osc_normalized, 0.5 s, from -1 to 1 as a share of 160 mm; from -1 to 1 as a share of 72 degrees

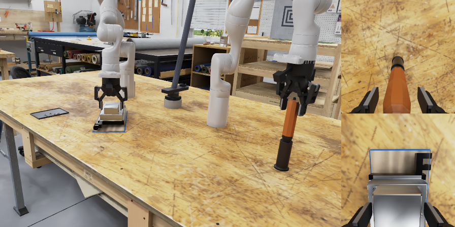R 431 17 847, 1 0 -100, 75 -67 0, 77. L 255 713 975, 0 0 -100, -35 -94 0, 60. Camera 1137 976 1203, -72 -62 -31, -67 74 5

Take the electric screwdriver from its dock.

[0.000, 0.000, 0.000, 0.000, 0.000, 0.000, -0.80, 0.000, 0.002, -0.006, 0.000, 0.000, 0.000, 0.57]
